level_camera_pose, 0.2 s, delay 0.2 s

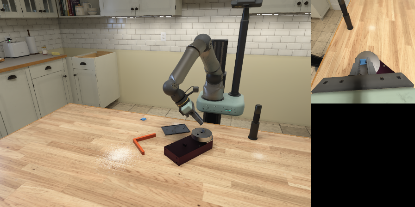R 213 473 910, 65 75 -8, -12 -1 -99, 19. Base. Camera 608, -1 38 92, 100 2 0
R553618477565575492488499401019 B500500500

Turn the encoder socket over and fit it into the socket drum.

R554619475536593506518499402000
